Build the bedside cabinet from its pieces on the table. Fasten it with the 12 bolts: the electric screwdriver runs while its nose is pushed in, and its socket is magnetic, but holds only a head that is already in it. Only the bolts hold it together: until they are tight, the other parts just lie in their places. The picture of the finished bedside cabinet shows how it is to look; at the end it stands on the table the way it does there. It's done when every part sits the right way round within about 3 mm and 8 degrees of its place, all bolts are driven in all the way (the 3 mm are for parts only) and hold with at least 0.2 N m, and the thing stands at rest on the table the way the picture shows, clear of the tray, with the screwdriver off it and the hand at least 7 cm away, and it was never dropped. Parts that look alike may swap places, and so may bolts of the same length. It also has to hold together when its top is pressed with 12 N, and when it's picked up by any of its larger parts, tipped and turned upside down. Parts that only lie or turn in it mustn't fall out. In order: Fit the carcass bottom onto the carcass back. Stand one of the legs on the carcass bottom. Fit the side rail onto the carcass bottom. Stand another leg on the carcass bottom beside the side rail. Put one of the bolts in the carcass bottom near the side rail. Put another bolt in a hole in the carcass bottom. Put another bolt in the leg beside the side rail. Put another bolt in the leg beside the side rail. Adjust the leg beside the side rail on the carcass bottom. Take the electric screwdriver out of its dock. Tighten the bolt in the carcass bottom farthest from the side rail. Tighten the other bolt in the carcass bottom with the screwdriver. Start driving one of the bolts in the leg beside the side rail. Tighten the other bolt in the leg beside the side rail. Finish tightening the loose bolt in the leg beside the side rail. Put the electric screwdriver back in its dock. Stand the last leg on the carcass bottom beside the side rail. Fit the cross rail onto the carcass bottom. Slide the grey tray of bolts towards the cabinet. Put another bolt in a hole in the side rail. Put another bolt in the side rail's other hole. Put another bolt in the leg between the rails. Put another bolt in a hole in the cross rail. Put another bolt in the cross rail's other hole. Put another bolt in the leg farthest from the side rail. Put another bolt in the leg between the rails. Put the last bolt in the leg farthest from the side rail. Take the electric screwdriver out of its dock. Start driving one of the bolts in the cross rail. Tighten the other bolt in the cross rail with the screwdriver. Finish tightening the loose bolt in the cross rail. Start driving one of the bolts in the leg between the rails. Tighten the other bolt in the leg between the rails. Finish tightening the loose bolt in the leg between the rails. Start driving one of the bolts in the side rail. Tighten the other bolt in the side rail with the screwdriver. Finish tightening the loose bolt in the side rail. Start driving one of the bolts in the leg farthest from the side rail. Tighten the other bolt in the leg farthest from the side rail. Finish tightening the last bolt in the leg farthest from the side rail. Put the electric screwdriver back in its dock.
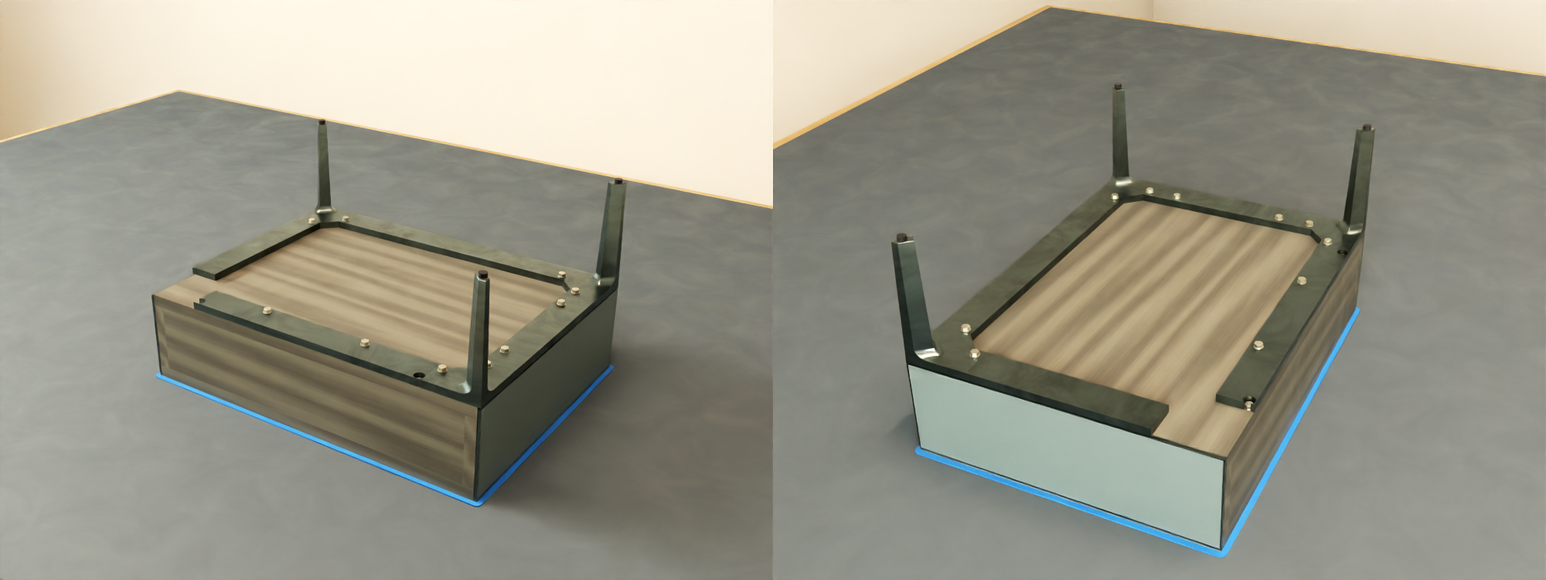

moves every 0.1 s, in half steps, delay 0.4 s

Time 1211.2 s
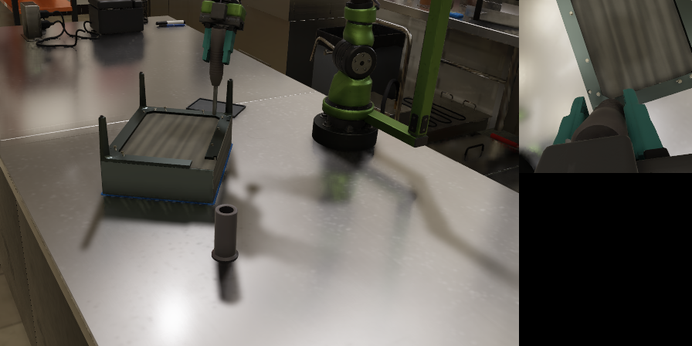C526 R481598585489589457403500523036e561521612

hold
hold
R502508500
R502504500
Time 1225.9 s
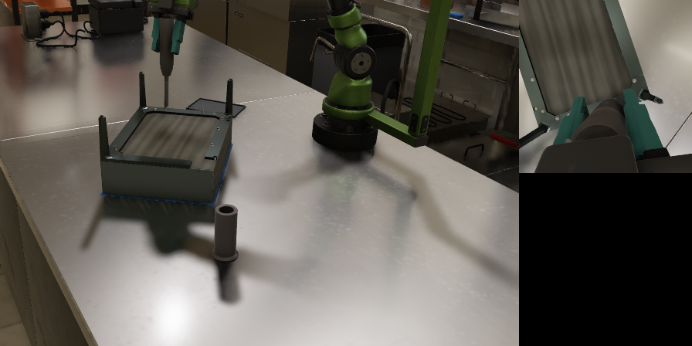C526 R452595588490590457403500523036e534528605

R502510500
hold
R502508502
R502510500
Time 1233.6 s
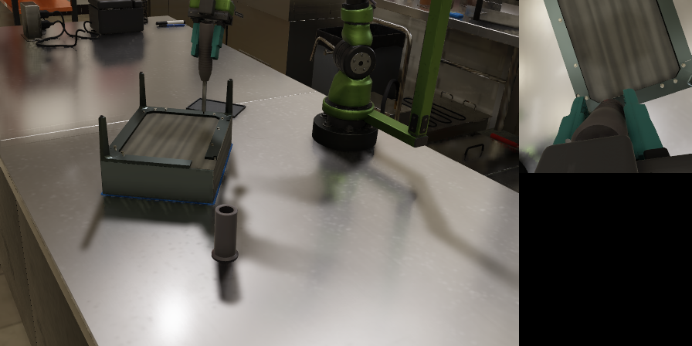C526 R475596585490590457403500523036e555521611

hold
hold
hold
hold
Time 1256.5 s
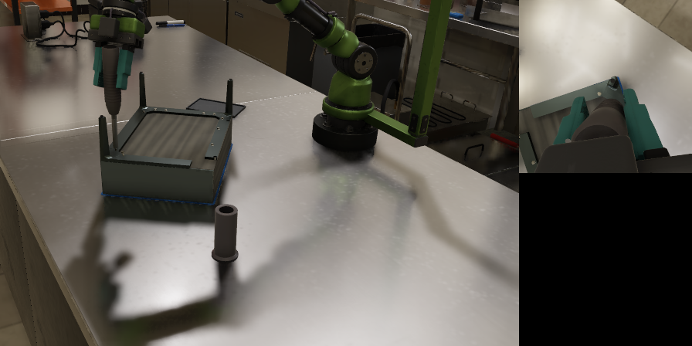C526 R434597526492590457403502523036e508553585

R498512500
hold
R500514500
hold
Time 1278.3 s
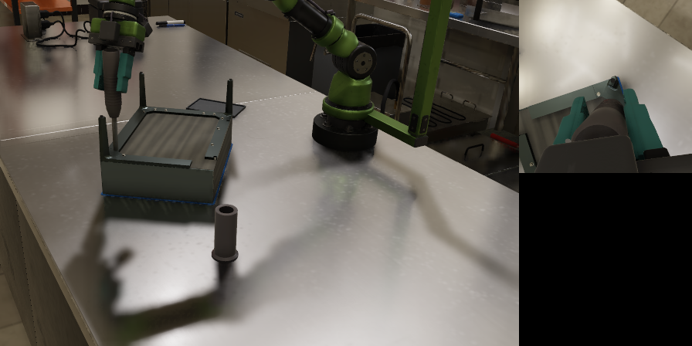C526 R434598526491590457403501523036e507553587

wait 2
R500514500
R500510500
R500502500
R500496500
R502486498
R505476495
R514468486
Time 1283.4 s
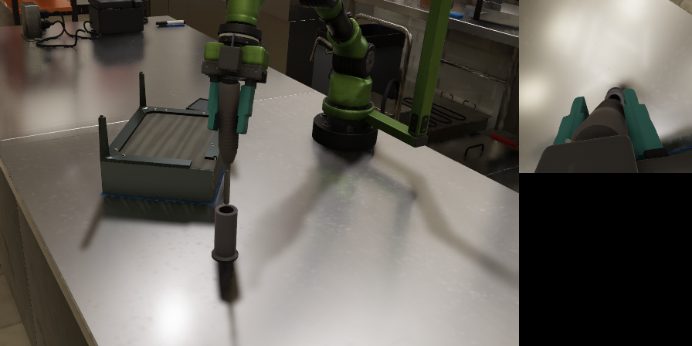C526 R494592467492590457403502523036e534550559

R500558502
R502556500
R502548500
R500540502
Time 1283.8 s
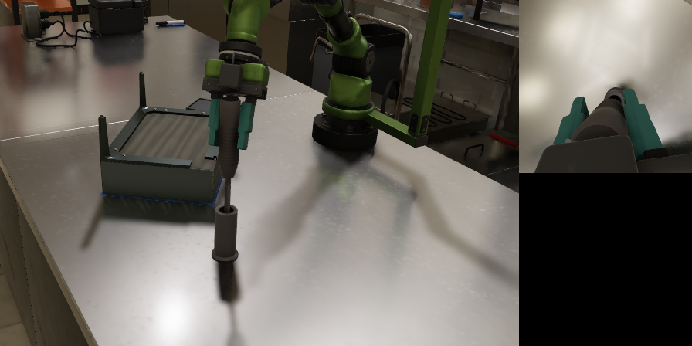C526 R494598467492590457403502523036e534549560

R500530502
R502520500
R500512500
R500508502
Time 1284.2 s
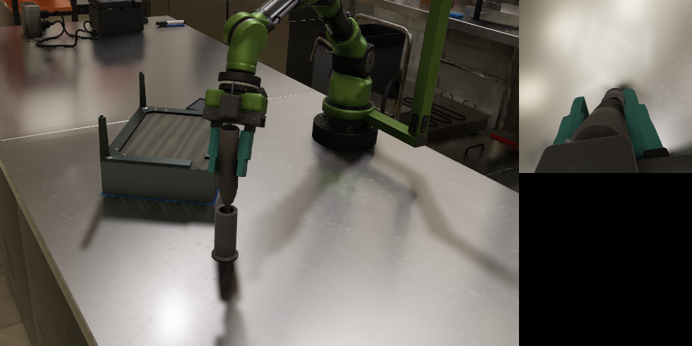C526 R494611467492590457403502523036e533549560

hold
R502502502
hold
hold
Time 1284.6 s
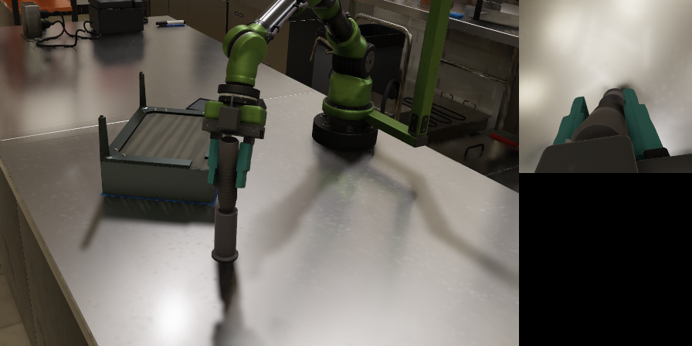C526 R494616467492590457403502523036e533550560

hold
hold
R502502502500500500514
R502502502500500500511
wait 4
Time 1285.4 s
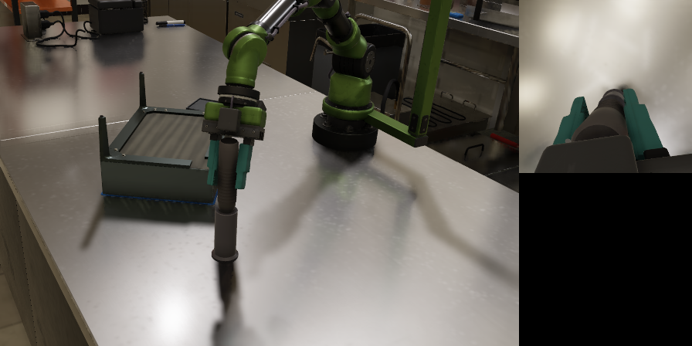C526 R494616467491589456403502523036e533550560

hold
hold
hold
hold
hold
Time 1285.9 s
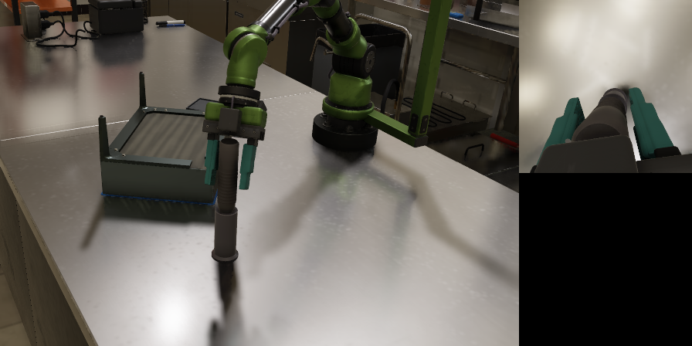C526 R494617467491590457403502523047e533550560

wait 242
R500496502
R499488504
R500478510
R504468515
R505458521
R506450525
R506446527
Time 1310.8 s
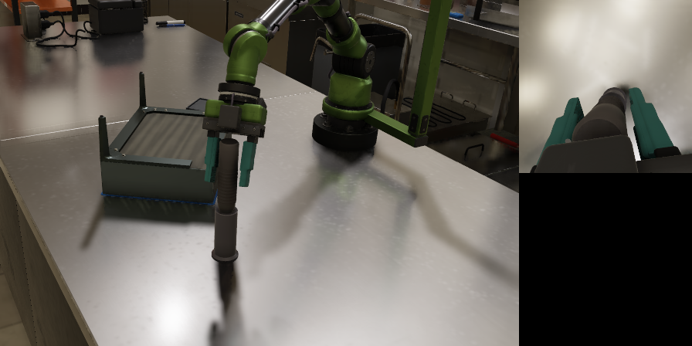C526 R494615468491590456403502523047e533549561

R506450523
R505456519
R504466515
R502476512
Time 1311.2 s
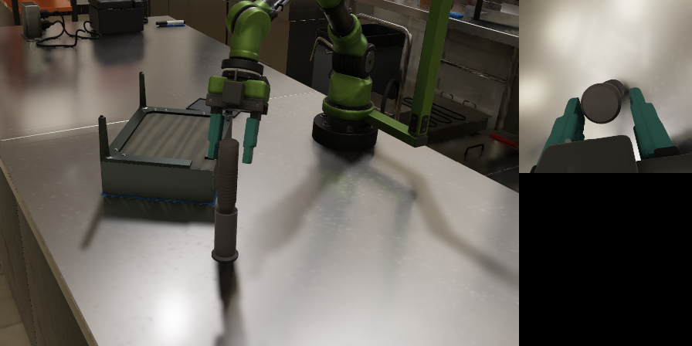C526 R495605472491590456403502523047e535544565

R503486509
R501494504
hold
hold
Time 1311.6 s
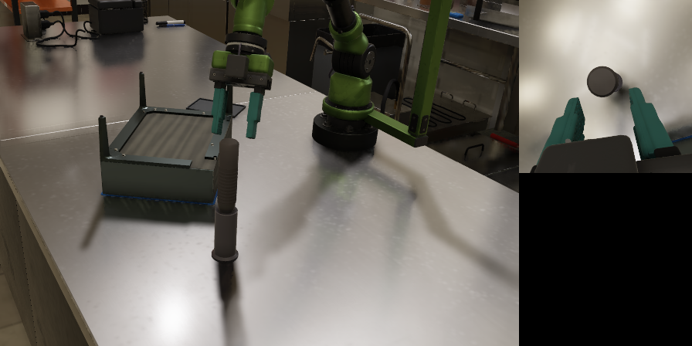C526 R496597476491590456403502523047e537539570

hold
hold
hold
hold
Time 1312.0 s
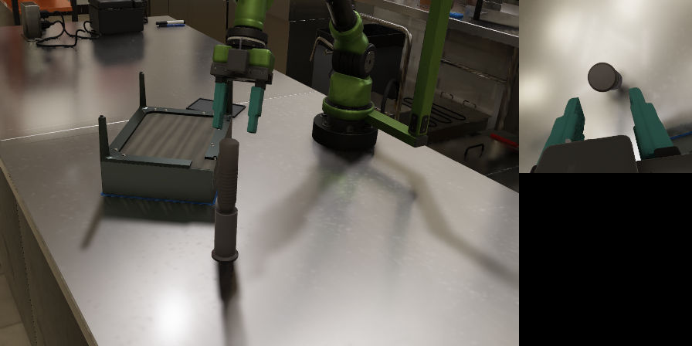C526 R496595477491590457403502523047e537538571

hold
hold
hold
hold
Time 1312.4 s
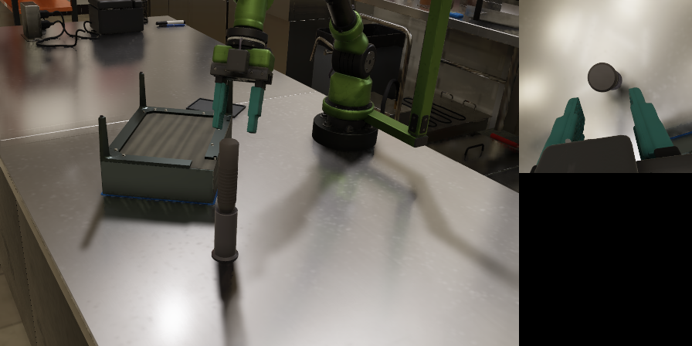C526 R496595477491590457403502523047e537538571

hold
hold
hold
hold
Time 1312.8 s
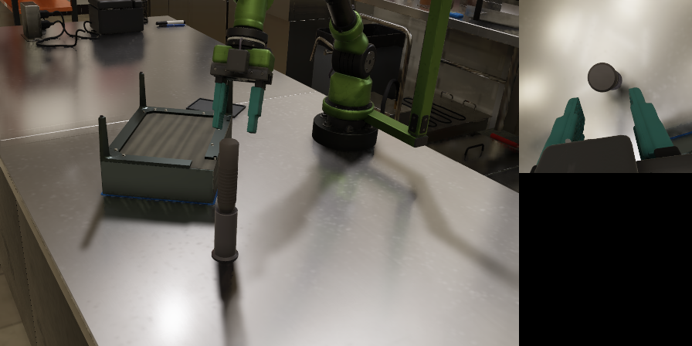C526 R496595477491590457403502523047e537538571

done
